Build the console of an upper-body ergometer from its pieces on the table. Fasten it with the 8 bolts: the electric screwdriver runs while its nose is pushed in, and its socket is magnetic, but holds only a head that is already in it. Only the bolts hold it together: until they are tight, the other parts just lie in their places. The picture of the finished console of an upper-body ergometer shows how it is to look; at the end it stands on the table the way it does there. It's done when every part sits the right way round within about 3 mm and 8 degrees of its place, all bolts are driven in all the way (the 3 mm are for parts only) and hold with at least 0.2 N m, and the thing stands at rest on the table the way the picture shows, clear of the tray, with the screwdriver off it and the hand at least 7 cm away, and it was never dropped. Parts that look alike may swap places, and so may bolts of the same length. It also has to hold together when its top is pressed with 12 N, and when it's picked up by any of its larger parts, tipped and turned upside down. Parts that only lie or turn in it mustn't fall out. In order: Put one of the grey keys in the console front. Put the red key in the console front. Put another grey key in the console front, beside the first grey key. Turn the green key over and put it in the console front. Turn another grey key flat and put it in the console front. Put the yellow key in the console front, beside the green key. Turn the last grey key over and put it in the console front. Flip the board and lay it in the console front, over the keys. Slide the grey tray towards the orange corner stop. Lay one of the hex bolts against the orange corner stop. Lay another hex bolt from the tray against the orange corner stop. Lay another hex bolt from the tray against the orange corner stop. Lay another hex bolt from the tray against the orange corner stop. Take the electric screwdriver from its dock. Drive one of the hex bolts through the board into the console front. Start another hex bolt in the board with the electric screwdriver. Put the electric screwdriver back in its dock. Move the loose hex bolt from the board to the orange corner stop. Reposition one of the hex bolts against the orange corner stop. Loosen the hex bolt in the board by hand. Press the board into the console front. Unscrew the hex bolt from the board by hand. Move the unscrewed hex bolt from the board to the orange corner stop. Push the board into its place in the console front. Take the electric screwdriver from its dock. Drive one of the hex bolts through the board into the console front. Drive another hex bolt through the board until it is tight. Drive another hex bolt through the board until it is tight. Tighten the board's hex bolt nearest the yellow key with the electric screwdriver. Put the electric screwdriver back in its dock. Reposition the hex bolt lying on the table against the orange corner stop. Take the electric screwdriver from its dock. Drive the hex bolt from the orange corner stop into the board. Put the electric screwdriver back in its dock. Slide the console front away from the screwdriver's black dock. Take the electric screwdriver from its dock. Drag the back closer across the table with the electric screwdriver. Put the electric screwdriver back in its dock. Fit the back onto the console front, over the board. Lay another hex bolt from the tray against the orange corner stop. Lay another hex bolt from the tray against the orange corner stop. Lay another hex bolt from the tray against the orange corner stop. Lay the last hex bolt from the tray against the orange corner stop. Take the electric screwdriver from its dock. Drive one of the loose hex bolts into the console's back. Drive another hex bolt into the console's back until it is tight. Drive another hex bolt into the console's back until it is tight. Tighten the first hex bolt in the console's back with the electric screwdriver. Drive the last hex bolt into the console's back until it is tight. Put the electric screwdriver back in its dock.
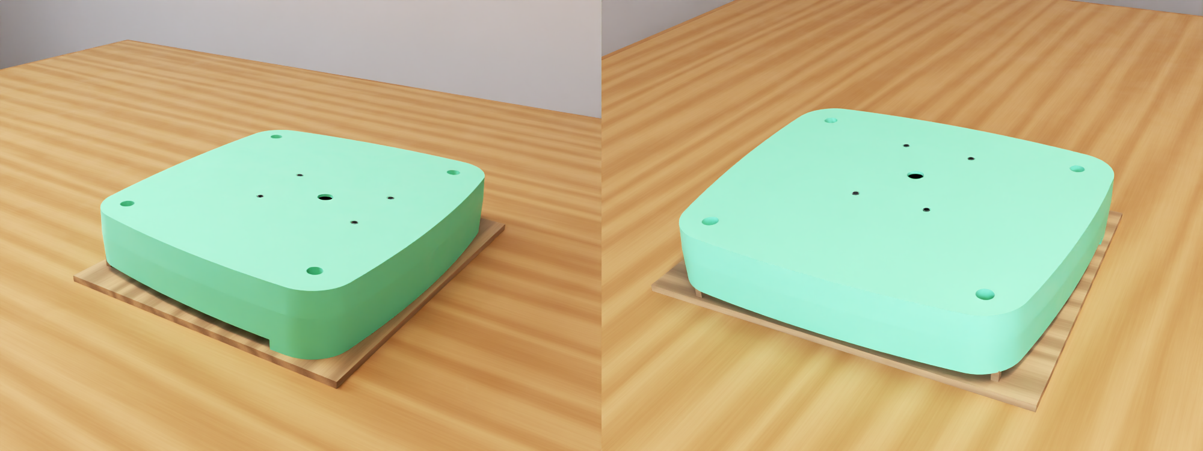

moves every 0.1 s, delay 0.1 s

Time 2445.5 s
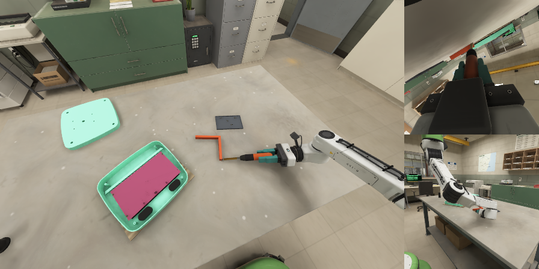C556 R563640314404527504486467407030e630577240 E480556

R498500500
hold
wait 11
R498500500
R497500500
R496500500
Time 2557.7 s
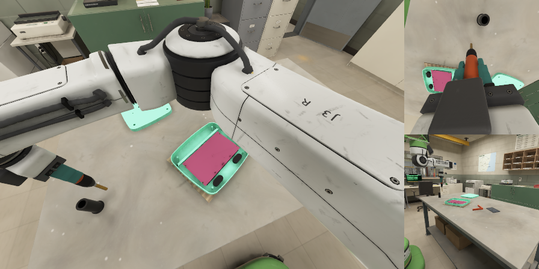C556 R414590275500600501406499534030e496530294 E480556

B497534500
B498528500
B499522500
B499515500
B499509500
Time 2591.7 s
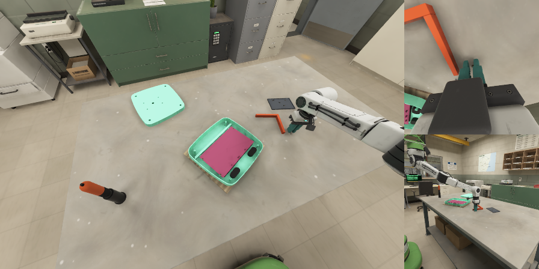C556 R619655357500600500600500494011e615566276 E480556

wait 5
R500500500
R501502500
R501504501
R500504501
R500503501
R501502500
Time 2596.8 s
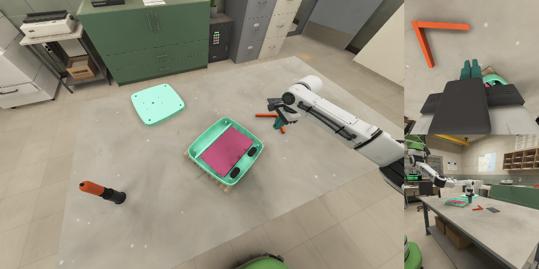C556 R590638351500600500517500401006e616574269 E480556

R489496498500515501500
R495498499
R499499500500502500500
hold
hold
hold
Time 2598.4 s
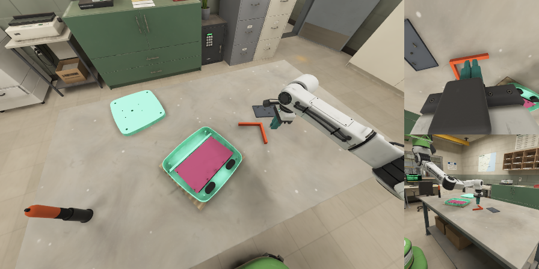C556 R591637354499600500499500400006e619576273 E480556

hold
hold
hold
hold
hold
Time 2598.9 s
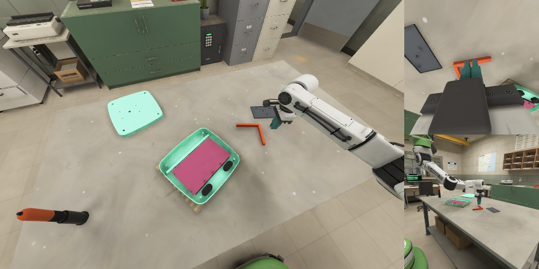C556 R588636354499600500499500400006e616575273 E480556

hold
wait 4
R500500500
R500505500
R501512500
R501520499
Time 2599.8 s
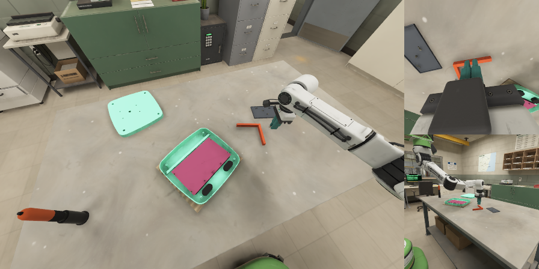C556 R588636354499600500499500400006e616575273 E480556

R500523499
R499521499
R500515500
R500508500
hold
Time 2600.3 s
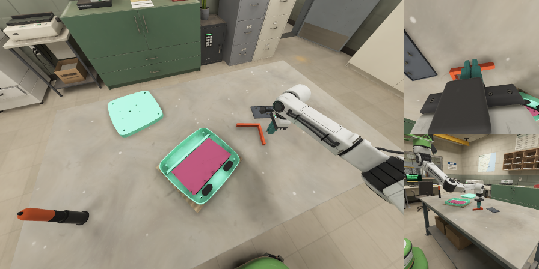C556 R588647354499600500499500400006e613580272 E480556

hold
hold
R500500500
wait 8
R500500499
R499506499e500499501
R497513500
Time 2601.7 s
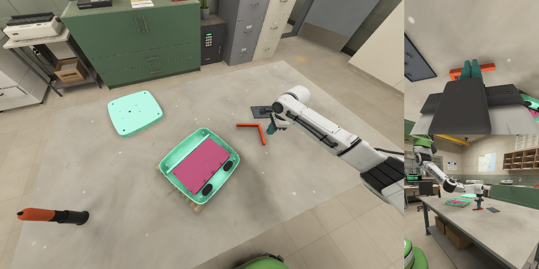C556 R588648354499600500499500400006e613580272 E480556

R497516500
R499515499
R499510499
R499504500
hold
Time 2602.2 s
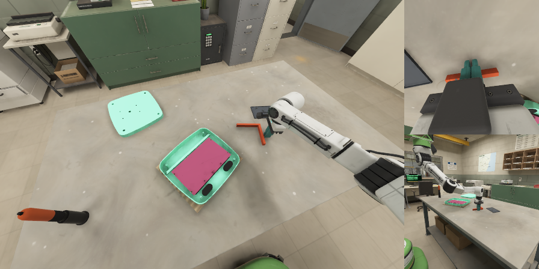C556 R587654354499600500499500400006e611582273 E480556

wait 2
R500500500
R501502500
R500503500
R500504500
R500504500
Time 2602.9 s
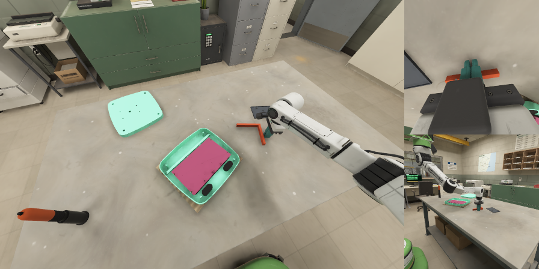C556 R587656354499600500499500400006e610582273 E480556

R500504500
R500500500
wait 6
R500500500500500500515
R500500500500500500504
hold
hold
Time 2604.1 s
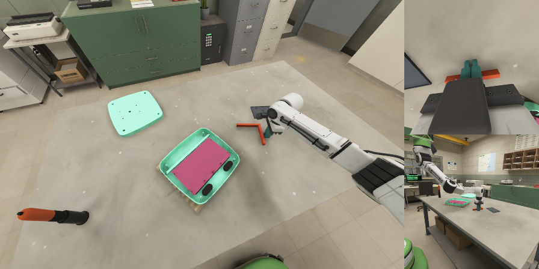C556 R587656354499600500499500400006e610582273 E480556

hold
hold
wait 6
R500496500
R500491500
R500484500
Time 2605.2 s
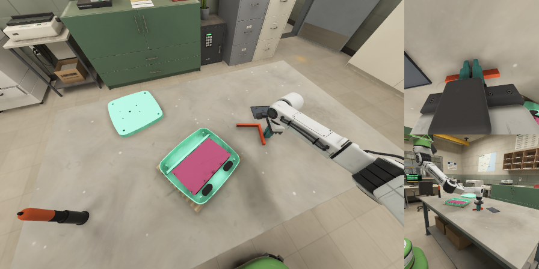C556 R587655354499600500499500400010e610582273 E480556

R500479499500500500540
R503474496500500500540
R506470491500500500540e515491492
R508473489500500500540
R507479490500500500540
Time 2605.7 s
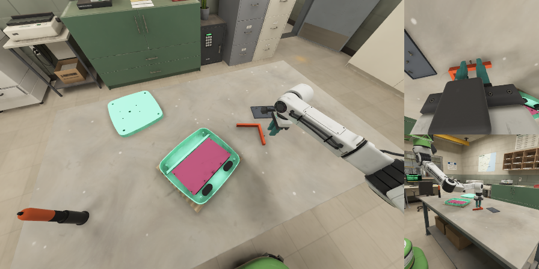C556 R589641351500600501499501400032e616578269 E480556

R504489494499500500540
R502495498499500500535
hold
R500500500
hold
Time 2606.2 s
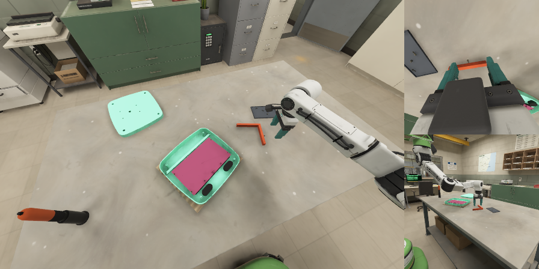C556 R590638350500600500499500400076e618578268 E480556

hold
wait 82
R500499500
R500490500
R499477500500500500484
R495465498500498500500e508487502
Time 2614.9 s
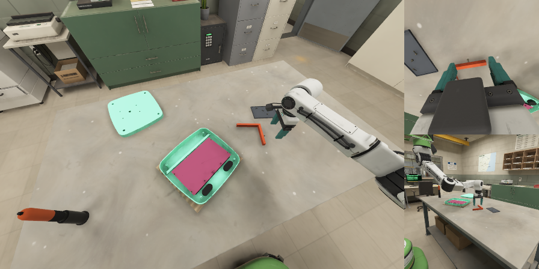C556 R590635350499600500499500400076e618577268 E480556

R487459494500496500500
R478460489500493500500e508486504
R470464486500490500500e511477507
R465467485500488500500e512469511
R463467484499488500500e510465514
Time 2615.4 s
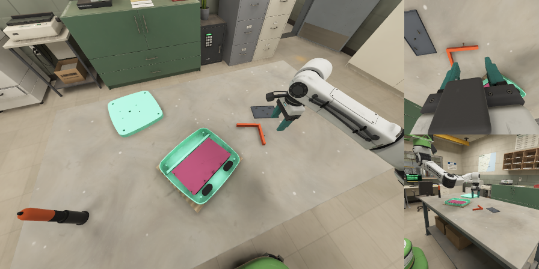C556 R580616345500600501511501401060e622570270 E480556

R461468484499488501500e506466517
R461469485499488501500e503464519
R461470484499488501500
R461470484500488500500e494472520
R460473484500487500500e492466522
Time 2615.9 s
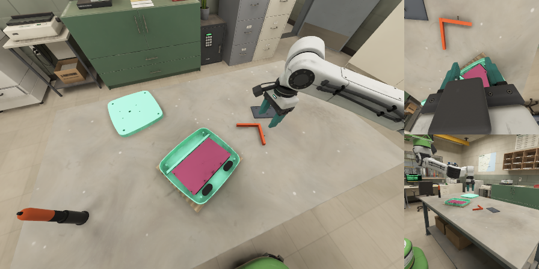C556 R560600337500600500532500405060e625553279 E480556

R458476484500486500500
R456480483499486501500e482483524
R455484481499486501500
R455488480500486500500
R454492480500485500500
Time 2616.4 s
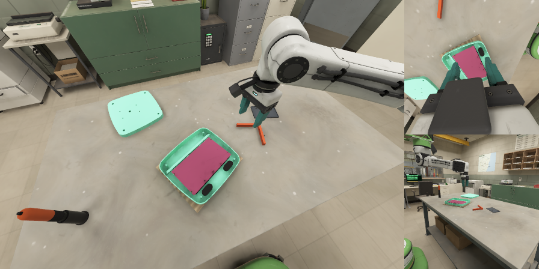C556 R538589327500600500555500416060e617541291 E480556

R454496480500485500500e469496524
R453499479500485500500
R453500479500485501500
R453501480499485501500
R453500481500485500500e458498521
